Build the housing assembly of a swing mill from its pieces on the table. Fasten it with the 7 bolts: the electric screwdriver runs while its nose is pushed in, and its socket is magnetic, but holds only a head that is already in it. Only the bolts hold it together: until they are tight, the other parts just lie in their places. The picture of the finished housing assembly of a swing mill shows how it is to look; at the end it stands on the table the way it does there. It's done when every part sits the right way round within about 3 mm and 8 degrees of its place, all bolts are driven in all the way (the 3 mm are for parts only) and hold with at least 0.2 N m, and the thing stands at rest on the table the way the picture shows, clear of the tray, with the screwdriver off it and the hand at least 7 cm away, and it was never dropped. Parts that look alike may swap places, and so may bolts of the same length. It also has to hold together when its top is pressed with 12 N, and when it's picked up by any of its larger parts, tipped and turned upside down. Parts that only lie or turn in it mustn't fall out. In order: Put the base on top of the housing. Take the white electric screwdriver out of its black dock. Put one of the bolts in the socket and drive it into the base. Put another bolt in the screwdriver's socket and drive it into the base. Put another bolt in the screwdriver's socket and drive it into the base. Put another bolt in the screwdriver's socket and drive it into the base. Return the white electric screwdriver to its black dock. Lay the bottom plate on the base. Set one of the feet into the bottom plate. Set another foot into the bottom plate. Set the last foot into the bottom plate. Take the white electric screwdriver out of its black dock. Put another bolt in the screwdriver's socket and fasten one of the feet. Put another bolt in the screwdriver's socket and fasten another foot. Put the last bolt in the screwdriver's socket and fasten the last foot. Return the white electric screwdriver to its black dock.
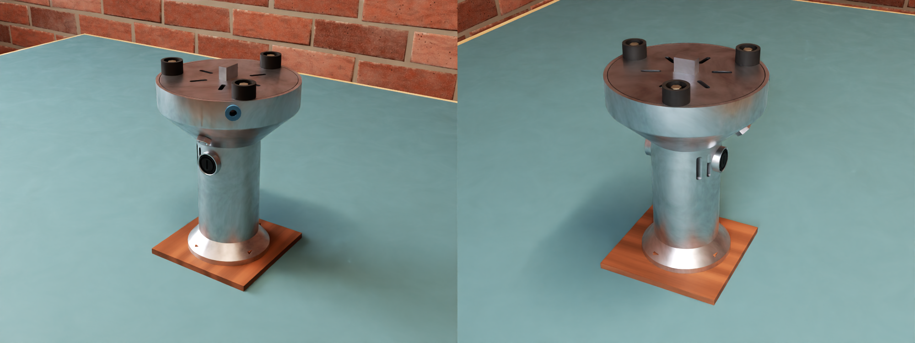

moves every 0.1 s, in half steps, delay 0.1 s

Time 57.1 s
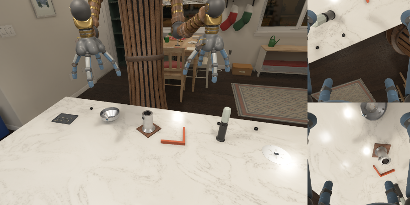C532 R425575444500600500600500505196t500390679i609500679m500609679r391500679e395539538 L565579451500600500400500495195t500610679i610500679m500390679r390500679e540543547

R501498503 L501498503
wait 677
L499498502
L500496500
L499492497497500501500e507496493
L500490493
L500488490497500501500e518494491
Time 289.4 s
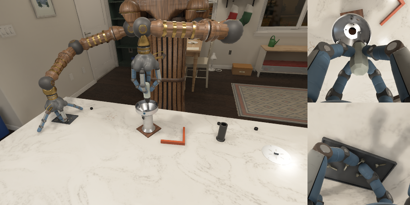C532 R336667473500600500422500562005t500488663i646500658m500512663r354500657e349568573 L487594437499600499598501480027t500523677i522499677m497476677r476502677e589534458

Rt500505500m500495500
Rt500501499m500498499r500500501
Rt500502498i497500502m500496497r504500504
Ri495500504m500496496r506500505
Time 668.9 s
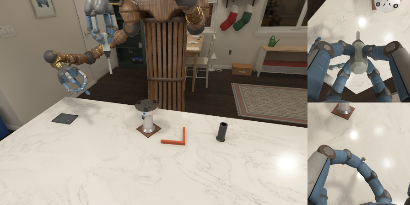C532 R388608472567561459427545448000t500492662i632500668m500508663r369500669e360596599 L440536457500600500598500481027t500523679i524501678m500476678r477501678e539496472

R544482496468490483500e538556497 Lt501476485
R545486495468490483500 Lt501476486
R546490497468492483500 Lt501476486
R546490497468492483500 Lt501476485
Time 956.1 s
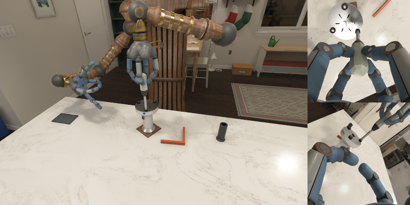C532 R414604466596508472472500404009t500486663i645500658m500514663r354500658e379620582 L485579430499600496598500481027t500522678i522497676m496475678r476502677e582537457

R468498507
R483498503
hold
hold
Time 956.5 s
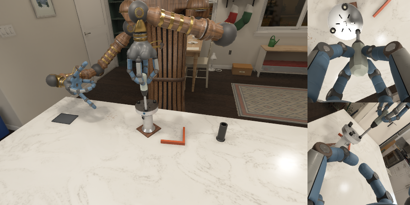C532 R405604467596508472472500404009t500486663i645500658m500514663r354500658e377618581 L485579430499600496598500481027t500522678i522497676m496475678r476502677e583537457

hold
L504528501
hold
hold
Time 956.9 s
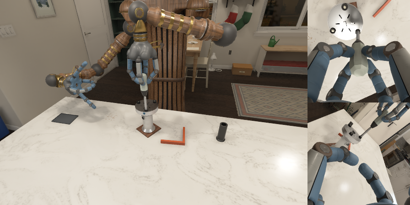C532 R405604467596508472472500404009t500486663i645500658m500514663r354500658e376618581 L485579430499600496598500481027t500522678i522497676m496475678r476502677e583537457

hold
hold
L503528502
hold
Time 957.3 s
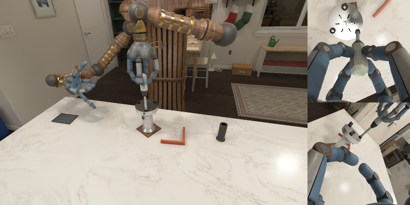C532 R405604467596508472472500404009t500486663i645500658m500514663r354500658e376618581 L485579430499600496598500481027t500522678i522497676m496475678r476502677e583537457

hold
L503528499
hold
hold
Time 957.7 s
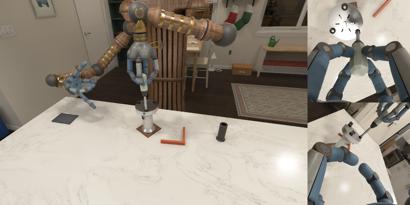C532 R405604467596508472472500404009t500486663i645500658m500514663r354500658e376618581 L485579430499600496598500481027t500522678i522497676m496475678r476502677e583537457

L503528502i474506484
hold
hold
hold
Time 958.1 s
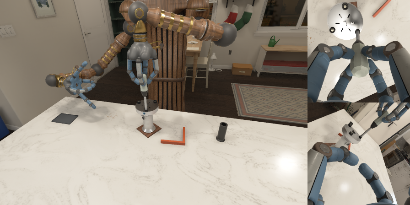C532 R405604467596508472472500404009t500486663i645500658m500514663r354500658e376618581 L485580430499600496598500481026t500521678i520495675m492475678r475504678e583537457

L504530501
hold
hold
hold
